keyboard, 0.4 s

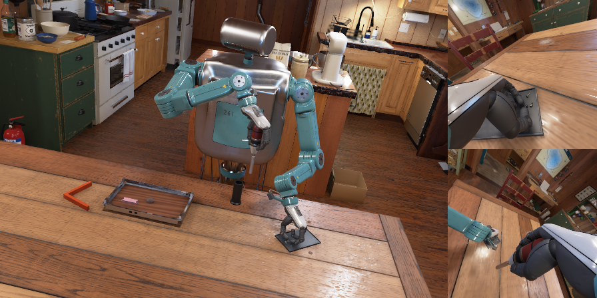R 182 564 1222, -3 100 1, 70 3 -71, 25, tips 14 26 124, 23 66 125, 6 66 124. L 354 910 1137, -22 94 -26, -76 0 65, 2, tips 18 -34 107, 18 -59 108, 6 -44 74. Base. Camera 911, 5 44 90, 99 -12 0

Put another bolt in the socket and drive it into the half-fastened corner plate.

R> x15 thumb 1 1 0 L> f3
